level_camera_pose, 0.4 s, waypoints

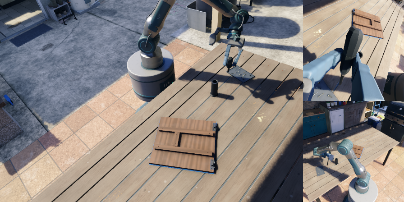R 296 811 994, -33 75 -57, -91 -8 41, 29. Base. Camera 1770, -11 72 69, 99 15 0
R574703498467575443409492541029 B500500500

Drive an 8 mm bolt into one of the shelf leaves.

R577713498475584452411500545000
